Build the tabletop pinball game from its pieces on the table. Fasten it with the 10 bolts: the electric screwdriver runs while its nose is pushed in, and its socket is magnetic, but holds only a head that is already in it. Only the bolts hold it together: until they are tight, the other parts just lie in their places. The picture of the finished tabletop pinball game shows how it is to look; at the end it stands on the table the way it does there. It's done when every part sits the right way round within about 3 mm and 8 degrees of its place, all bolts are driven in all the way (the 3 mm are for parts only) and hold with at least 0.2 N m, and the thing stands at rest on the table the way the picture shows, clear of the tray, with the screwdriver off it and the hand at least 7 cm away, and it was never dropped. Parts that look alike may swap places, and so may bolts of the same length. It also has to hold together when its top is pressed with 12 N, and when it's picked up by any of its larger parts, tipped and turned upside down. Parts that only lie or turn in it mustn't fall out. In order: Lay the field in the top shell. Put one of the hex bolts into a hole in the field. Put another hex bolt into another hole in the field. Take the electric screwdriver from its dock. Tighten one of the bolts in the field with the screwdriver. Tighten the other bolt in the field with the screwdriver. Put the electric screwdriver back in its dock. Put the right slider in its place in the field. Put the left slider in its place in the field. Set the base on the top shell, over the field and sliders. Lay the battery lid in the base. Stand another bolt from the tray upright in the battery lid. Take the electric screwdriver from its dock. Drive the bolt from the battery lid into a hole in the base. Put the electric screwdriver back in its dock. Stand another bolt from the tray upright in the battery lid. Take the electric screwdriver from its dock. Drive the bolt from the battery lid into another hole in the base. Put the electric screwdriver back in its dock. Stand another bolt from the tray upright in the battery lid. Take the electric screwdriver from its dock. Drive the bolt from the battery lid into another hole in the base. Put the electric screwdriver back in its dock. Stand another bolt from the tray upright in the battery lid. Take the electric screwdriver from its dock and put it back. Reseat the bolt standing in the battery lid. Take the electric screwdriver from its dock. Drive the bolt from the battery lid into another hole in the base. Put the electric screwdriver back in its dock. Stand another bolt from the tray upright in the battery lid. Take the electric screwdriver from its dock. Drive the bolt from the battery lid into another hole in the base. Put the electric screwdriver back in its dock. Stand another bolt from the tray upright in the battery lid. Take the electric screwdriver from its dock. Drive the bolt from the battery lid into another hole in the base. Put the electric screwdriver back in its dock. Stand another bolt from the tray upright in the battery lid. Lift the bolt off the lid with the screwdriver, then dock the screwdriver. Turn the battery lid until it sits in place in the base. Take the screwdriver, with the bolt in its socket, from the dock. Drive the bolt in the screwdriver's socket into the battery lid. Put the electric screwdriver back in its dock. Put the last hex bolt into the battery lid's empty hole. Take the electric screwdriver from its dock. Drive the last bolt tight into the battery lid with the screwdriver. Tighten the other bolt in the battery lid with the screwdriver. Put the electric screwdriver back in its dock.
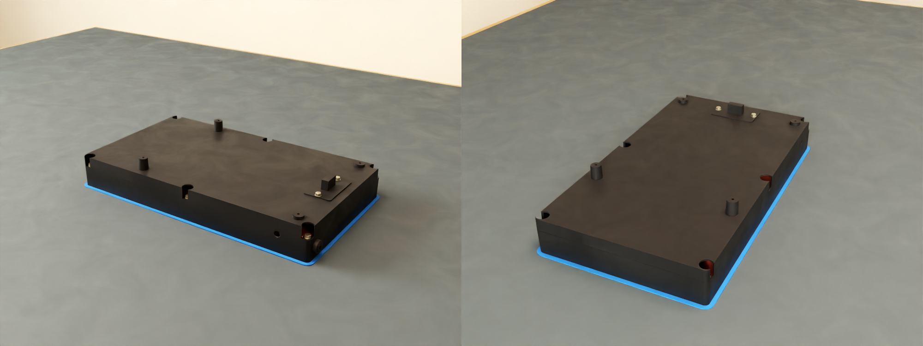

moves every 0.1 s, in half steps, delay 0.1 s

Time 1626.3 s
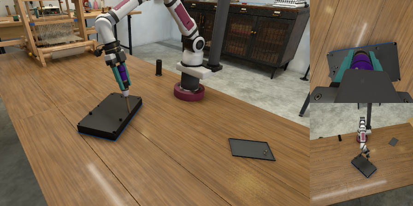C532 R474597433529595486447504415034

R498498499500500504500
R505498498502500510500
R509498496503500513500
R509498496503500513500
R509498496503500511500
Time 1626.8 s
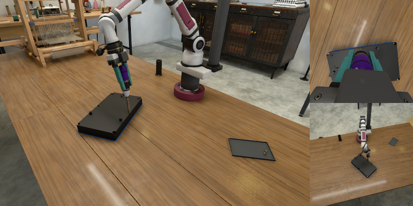C532 R476598433525596487446503416034

R509498496503500511500
hold
R501496498500498504500
hold
hold
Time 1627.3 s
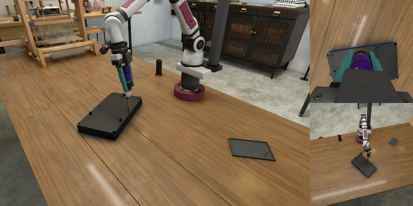C532 R478598432519598490447501415034

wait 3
R501502498
R504508497
R504510497
R501510498
R501514498498500499500
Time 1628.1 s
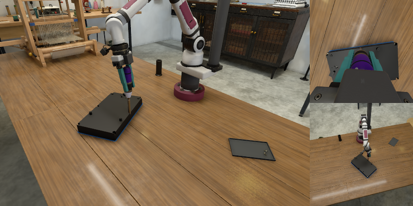C532 R478599432518598490447501415034

R502512496
hold
R503510499
hold
R502510501
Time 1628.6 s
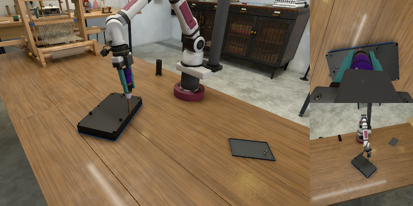C532 R478600432518598490447502415034

R500510500
hold
R499510497
hold
R501510498
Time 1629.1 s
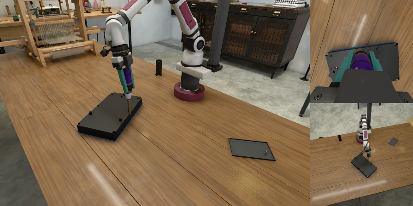C532 R478600432519598490447502415034

R504510497
hold
R503508499
R502508501
R502510501
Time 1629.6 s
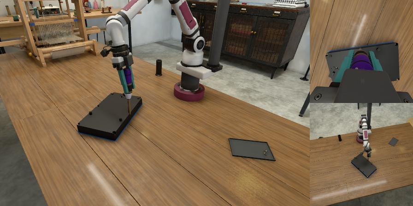C532 R478600432519598490447502415034

R500510500
R498510499
hold
R499510497
R501510498
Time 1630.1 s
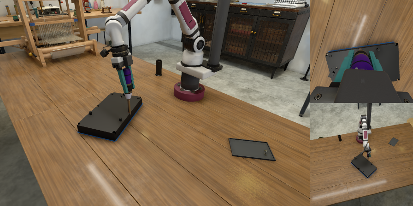C532 R478600432519598490447502415034

hold
hold
hold
R501510498
R503512499
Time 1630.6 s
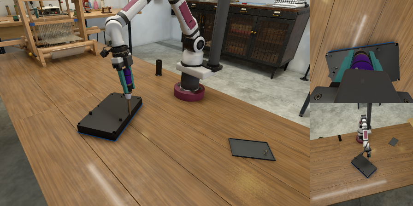C532 R478601432519598490447502415034

R501510498
hold
hold
hold
R501512498
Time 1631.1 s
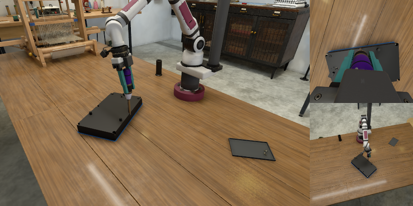C532 R478601432519598490447502415034

R501510498
R500508500
hold
hold
R501510498
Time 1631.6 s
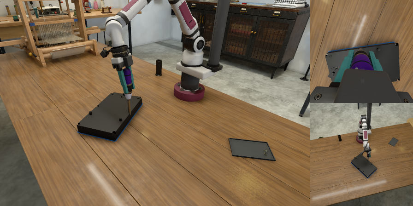C532 R478601432519598490447502415034

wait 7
R504510497499500502500
R508510497499500506500
R508510497499500506500
hold
R501498498
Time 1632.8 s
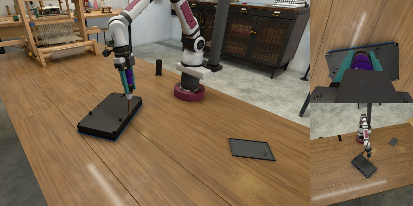C532 R479601432516598491447501415034

R503478499
R503474499
R501484498500500500500
hold
hold
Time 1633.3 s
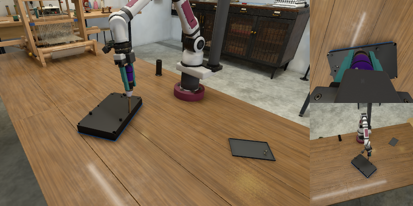C532 R479597432516598491447501415034

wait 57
R497492501498500499500
R493478505497502496500
R486466518496512494500
R477464544497532496500
R472468567500550500500
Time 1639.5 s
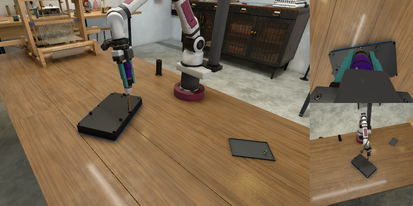C532 R478593433518598488443501418034

R470472581503560499500
R468474589503564499500
R469474594503566499500
R475474597503566499500
R478474599503566499500
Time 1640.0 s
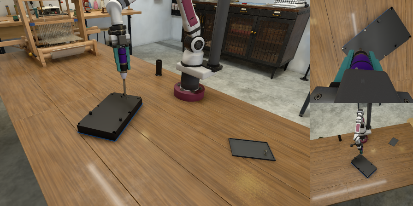C532 R469586456510597480408501460034

R484476602503566499500
R492480604503566499500
R499482603503566499500
R505484599503568499500
R510484595503566499500
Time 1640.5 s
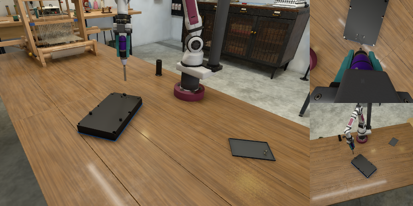C532 R466579484496597477402501521034

R514482595503566499500
R520482593504566497500
R522482592504568497500
R527484592503568499500
R532488595503566499500
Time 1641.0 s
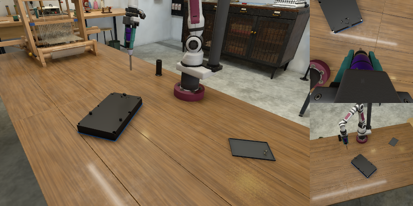C532 R471575510484597484434502575034

R538492596501566498500
R542492593501566498500
R546492589502566496500
R551496585502568496500
R553496581504568497500
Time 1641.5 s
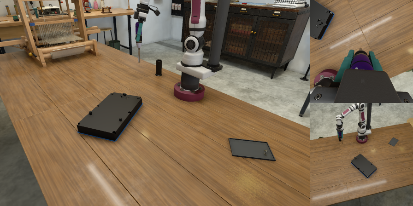C532 R482572535478597495490503599034

R551494576504566497500
R553492572501566498500
R558494570501568498500
R564496569502568496500
R568496564502568496500
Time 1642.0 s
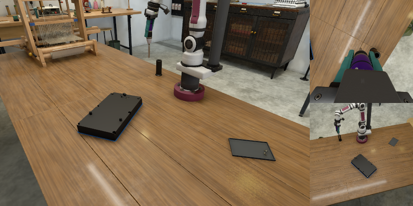C532 R497571555480598509551503586034

R566504556501562498500
R552522543501548498500
R535540527502532496500
R516552513501516498500
R504560502
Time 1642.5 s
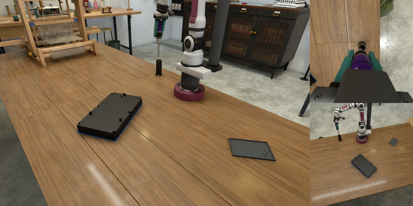C532 R512576568488598517586502552034

R500572496
R499576493
R500568496
R501556498
R501542498
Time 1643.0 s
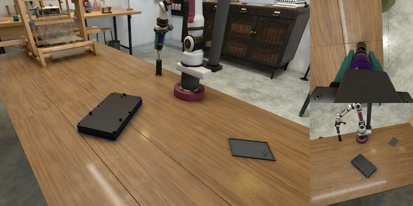C532 R513595568488598517587502550034

R501528498
R501512498
hold
hold
hold
hold
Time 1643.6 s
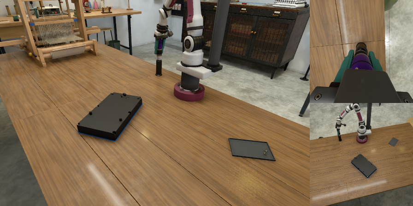C532 R513602567488598517587502550034

R500498500501500498500
hold
hold
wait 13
R498504504
R498512508
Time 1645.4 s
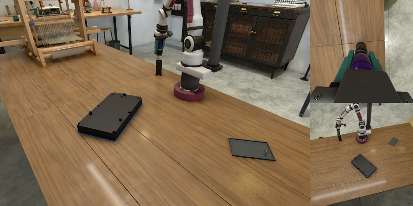C532 R513602567489598518587501550034

R499514506
R499512502
R500506500
hold
R499500502
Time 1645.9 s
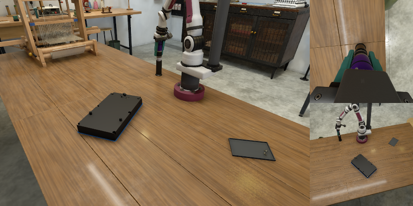C532 R513605568489598517587501550034

hold
hold
hold
R499502502502500501518
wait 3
R500500500
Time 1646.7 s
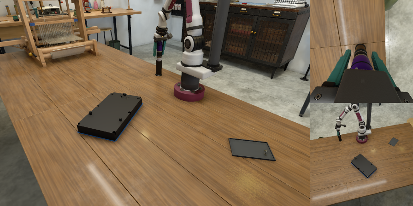C532 R513605569489598518587501550052

hold
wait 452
R502494496
R507482490
R514466478
R521448464
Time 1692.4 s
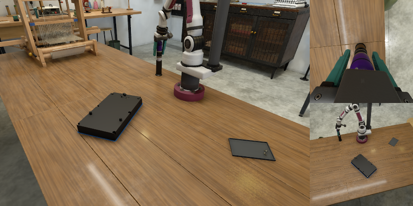C532 R513603568489598518587501550052

R521444450500496500464
R510460433498490499500
R487482424496478500500
R455502425496462500500
R427512440496456500500
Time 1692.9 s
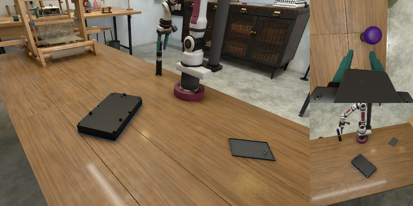C532 R516592553487598517582501557031

R411506477493464501500
R402500506493474501500
R400506523
R401518521496496503500
R407526502
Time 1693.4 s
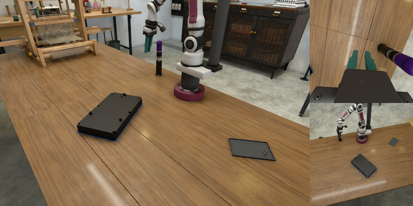C532 R492594549485598510564502577016

R414526474498496504500
R422522446498494504500
R429522428496492503500
R436524418497490501500
R440526415497490501500
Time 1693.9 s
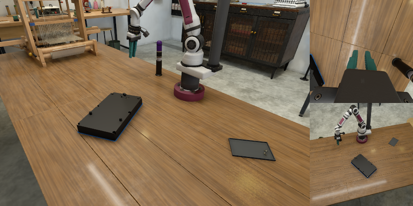C532 R470600540485599507561504579016

R437524416495490502500
R438522414495488502500
R445522406496488500500
R455522398497488501500
R469518394497486501500
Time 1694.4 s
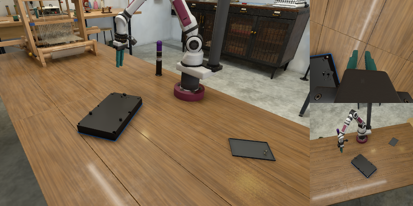C532 R454607517486599504553504585016

R483514392496484500500
R497510393496482500500
R505506395496482500500
R510508397496484500500
R514510397496484498500
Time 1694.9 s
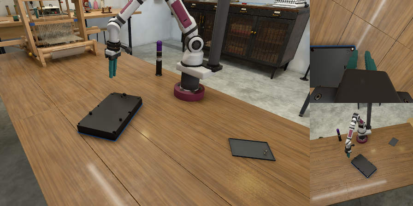C532 R450610489486599501540504591016

R520512396496484498500
R523512395496484498500
R526510397496484498500
R531508397497484496500
R536508399497484496500
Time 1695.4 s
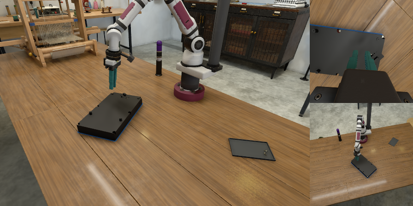C532 R455613461488599499527505596016

R542508400496484498500
R548510406496484498500
R554512408497484496500
R559510407497484496500
R563510409497484496500
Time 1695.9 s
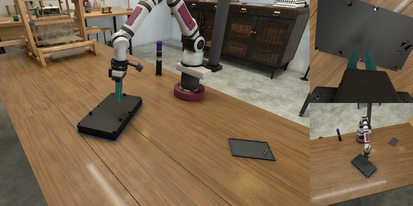C532 R467615435490599497513504599016

R565510412497484496500
R567508418497484496500
R572508425497484496500
R577508429497486496500
R580508431499486497500
